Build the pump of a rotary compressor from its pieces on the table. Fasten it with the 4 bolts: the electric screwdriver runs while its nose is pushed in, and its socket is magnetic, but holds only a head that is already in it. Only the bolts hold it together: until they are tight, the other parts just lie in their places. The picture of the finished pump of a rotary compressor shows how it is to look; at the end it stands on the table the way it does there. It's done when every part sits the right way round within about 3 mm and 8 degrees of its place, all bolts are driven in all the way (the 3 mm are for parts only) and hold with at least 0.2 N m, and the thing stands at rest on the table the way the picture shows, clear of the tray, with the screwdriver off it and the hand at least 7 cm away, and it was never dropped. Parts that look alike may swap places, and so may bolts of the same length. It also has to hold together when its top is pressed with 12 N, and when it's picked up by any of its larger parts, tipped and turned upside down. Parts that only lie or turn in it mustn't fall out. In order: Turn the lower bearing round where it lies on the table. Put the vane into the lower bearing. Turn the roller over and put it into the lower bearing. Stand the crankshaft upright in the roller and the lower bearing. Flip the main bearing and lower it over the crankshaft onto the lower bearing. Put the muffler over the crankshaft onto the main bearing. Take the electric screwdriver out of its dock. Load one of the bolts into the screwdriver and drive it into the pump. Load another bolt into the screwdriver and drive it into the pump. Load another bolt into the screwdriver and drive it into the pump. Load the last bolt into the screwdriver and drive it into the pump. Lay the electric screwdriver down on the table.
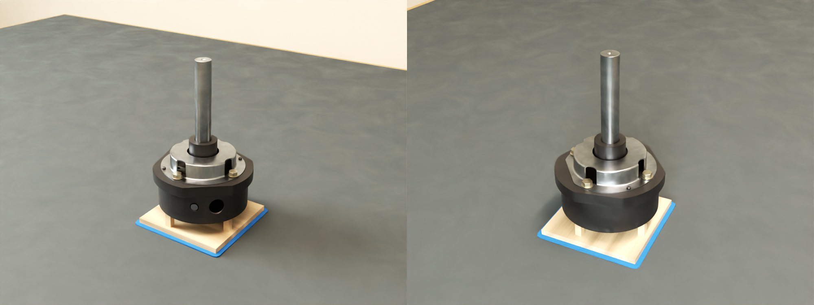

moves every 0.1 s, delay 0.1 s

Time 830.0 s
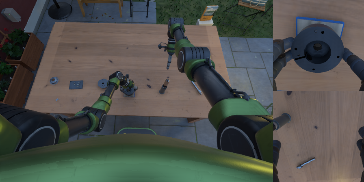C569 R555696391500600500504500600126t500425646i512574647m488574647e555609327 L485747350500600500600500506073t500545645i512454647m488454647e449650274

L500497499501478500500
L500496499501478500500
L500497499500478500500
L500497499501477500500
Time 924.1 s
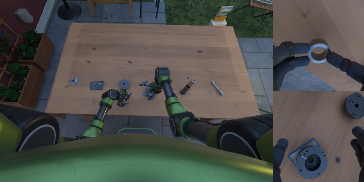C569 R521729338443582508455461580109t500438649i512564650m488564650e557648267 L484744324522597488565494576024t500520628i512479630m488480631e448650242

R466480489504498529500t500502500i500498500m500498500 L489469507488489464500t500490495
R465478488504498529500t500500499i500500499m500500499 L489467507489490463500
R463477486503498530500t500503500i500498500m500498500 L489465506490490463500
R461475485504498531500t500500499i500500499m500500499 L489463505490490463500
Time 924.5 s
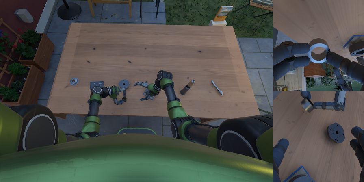C569 R509722335419558510470444578107t500439649i512563649m488563649e558649262 L481734326560577481550482585023t500520628i512479630m488480631e450651248

R459474484504498532500t500504500i500497500m500497500 L489461504490490463500
R460475485504499532500t500501500i500499500m500499500 L489461503490491464500
R465477486503500529500t500504500i500496500m500496500 L489461502491492464500
R473481489503500524500t500504500i500496500m500496500 L488463502492493467500
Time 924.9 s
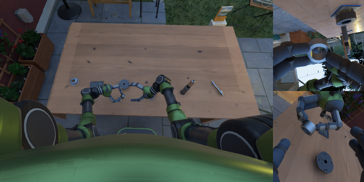C569 R494712329403521510493433574102t500442649i512561649m488561649e558649260 L477718328591538483528475593023t500519628i512479630m488480631e446650257

R481486492502500517500 L489468501494494471500
R488491495502500511500t500504500i500497500m500497500 L491474500495495477500
R494495497t500503499i500497500m500497500 L493482500496496484500m500507497
Rt500503499i500496500m500496500 L496488499498498490500
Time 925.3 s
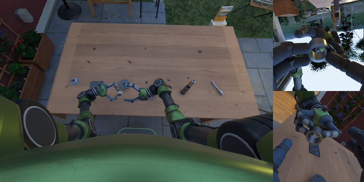C569 R487707327401502511507431572093t500446648i512556649m488556649e557649261 L474707329599505488513475596022t500519628i512479630m488480630e444650261

Rt500503499i500496499m500496499 L498493499499499495500
Rt500504499i500496499m500496499
Rt500505499i500495499m500495499
Rt500506499i500494499m500494499
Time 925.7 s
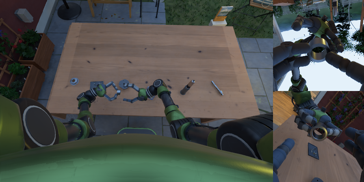C569 R487706327401500511507431572084t500451647i512551648m488551648e557649261 L473705329599499490510476597022t500519628i512479630m488480630e443650262

Rt500507499i500493499m500493499
Rt500508498i500492499m500492499
Rt500510498i500490499m500490499
Rt500509498i500491499m500490499 Li500507498
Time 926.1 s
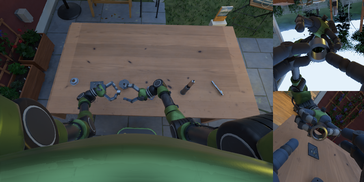C569 R487706327401501511507431572067t500459646i512543647m488543647e557649261 L473705329599499490510476597022t500519628i512479630m488480630e443650262

Rt500507499i500493499
Rt500504499i500496499m500496499
Rt500502499m500498499
Ri500499499
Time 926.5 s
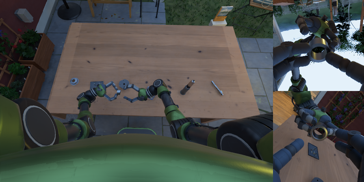C569 R487706327401501511507431572049t500468643i512534645m488534645e557649261 L473705329599499490510476597022t500519628i512479631m488480630e443650262

Rt500500499i500499499
Rt500500499m500500499
hold
Rt500500499i500500499m500500499
Rm500500499
Ri500500499
Rt500501499m500500499
Ri500499499
Rm500499499
Rt500500499i500499499
Rt500500499i500500499
Rt500500499m500500499 Lt500491495
Rt500500499i500500499
Ri500500499m500500499
Rt500500499m500500499
Ri500500499
Rt500501499m500500499
Rt500501499i500500499
Rm500499499
Rt500500499i500499499
Rt500500499m500499499 Lm500507498
Rt500500499i500499499m500500499
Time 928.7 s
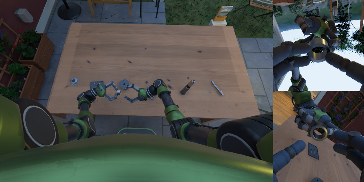C569 R487706327401501511507431572044t500470638i512532640m488531640e557649261 L473705329599499490510476597022t500519628i512479631m488480631e443650262

Rt500500499i500500499m500500499
Rt500500499i500500499m500500499 Lm500507497
Rt500500499i500500499m500500499
Ri500500499m500500499
Rt500501499i500500499m500500499
Rt500501499i500500499m500500499
Rt500501499
Rt500500499i500499499m500499499
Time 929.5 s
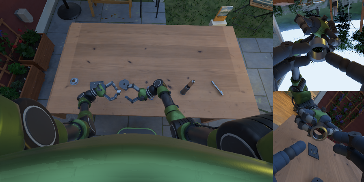C569 R487706327401501511507431572042t500472635i512530637m488530637e557649261 L473705329599499490510476597022t500519627i512479631m488480631e443650262

R500499499t500500499m500499499
R497500499500501501500t500500499i500499499
R493500499500502502500t500500499i500500499m500500499
R487501500500503504500t500500499i500500499m500500499
R483500500501503505500t500500499i500500499m500500499
R481500500501503505500t500501499i500500499m500500499
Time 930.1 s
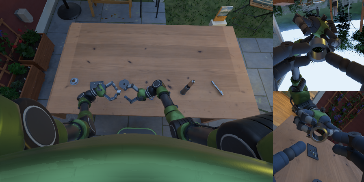C569 R485707327401499512510431572041t500472634i512529636m488529636e557649261 L473705329599499490510476597022t500519627i512479631m488480631e443650262

R482500501500503504500t500498499i500502499m500502499
R485500501t500500499i500500499m500500499
R488500500500501501500t500501499i500499499m500499499
R492499500t500502498i500498498m500498498
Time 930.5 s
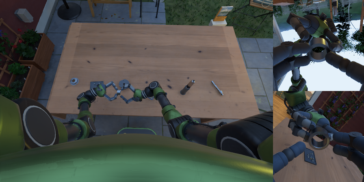C569 R478707328401493516516432571042t500471633i512530635m488530635e555649264 L473705329599499490510476597022t500519627i512479631m488480631e443650262

R495499500
Rt500498497i500500496m500500496
Rm500500497
hold
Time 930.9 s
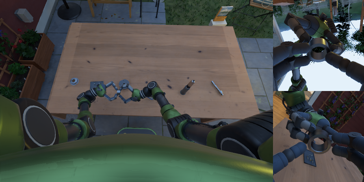C569 R476707328401493516516432571039t500472630i512528632m488528632e554649264 L473705329599499490510476597022t500519627i512479631m488480631e443650262

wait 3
Rt500505500i500495500m500495500
hold
R501498499t500505500i500495500m500495500
Rt500505500i500495500m500495500
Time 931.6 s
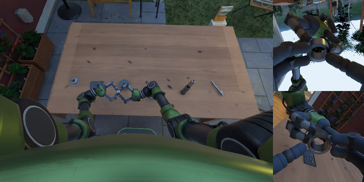C569 R476707328401493516516432571032t500475629i512524630m488524631e554649264 L473705329599499490510476597022t500519627i512479631m488480631e443650262

Rt500505500i500495500m500495500
Rt500499500i500495500m500495500
Rt500502499i500499500m500499499 L501500499
Rt500506497i500497498m500496498
Rt500511495i500495497m500494497
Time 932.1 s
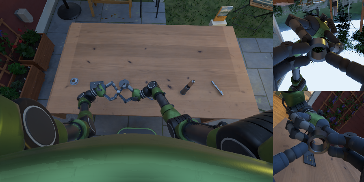C569 R476706328401493516516432571029t500475630i512521631m488521631e554649264 L472705329599499490510476597022t500519627i512479631m488480631e443650262

Rt500512494i500493496m500492496
Rt500510496i500492497m500491496
hold
hold
Rt500508496
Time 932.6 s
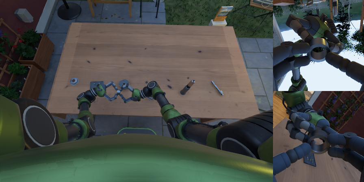C569 R476706328401493516516432571024t500480628i512521630m488521631e554649264 L472705329599499489510476597022t500519628i512479631m488480631e443649262

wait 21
Lt500496498i500503499m500503499
Lt500501500i500500501m500500501
L500499499t500502500i500498500m500498500
L499499499t500501500i500499500m500499500
R500500498 L495499500t500501500i500499500m500498500
R502500498 L489499500t500503500i500497500m500497500
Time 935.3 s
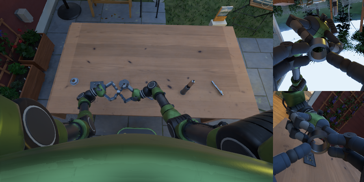C569 R476706328401493516516432571024t500480628i512521630m488521631e554649264 L472705329599499489510476597024t500520628i512478631m488479631e443649262

R507501499 L486499500t500507501i500494500m500492500
R512502499501499498500 L487499500t500507502i500494500
R518504501502497493500 L491500500t500506502
R523508502503495488500 Lt500503501m500499499
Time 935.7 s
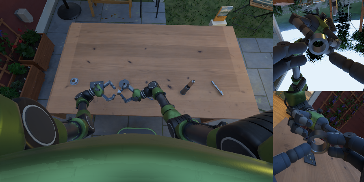C569 R478707328401495515515431571024t500480628i512521630m488521631e555649263 L468705329599499490510476597037t500527629i512473631m488473631e441649265

R529513506504492481500t500509496
R535518509505490475500 Lt500501500
R540521514506489469500
R544524517507488464500m500492497
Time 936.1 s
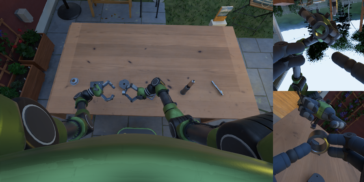C569 R488712330402516506492427568024t500480628i512521630m488521631e556649265 L467705329599499490510476597040t500529630i512472631m488472630e441649265

R547525519507488462500
R548525519507488461500
R547524518507488461500
R547522518508488460500
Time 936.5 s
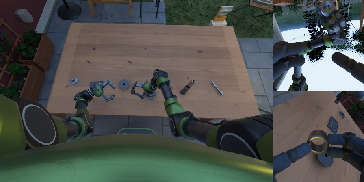C569 R504722336417556496453434559024t500480628i512520630m488520631e555647270 L467705329599499490510476597040t500529630i512472631m488472630e441649265

R545521516508489460500
R544520515508489460500
R541519513508489461500
R538518512508489462500t500510495i500492497m500492497
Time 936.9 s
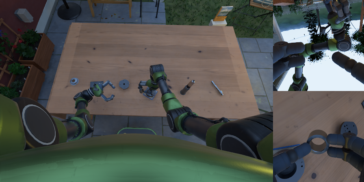C569 R518729340446584493424455547023t500480628i512520630m488520631e553646273 L467705329599499490510476597040t500529630i512472631m488472630e441649265

R532515510508489465500
R526511508507490470500
R519507505506492477500
R513504503505495484500
